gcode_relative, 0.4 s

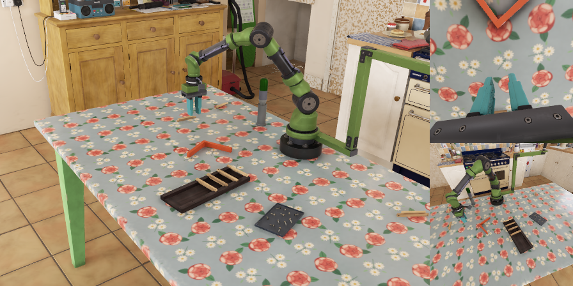R 289 -349 115, 0 1 -100, 100 -4 0, 27. Camera 1245 1129 814, -53 -73 -43, -82 58 2

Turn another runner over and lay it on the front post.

G91 G1 X-16.6 Y-50.2 Z-7.6 A-0.3 B0.1 C-24.9 S27.2
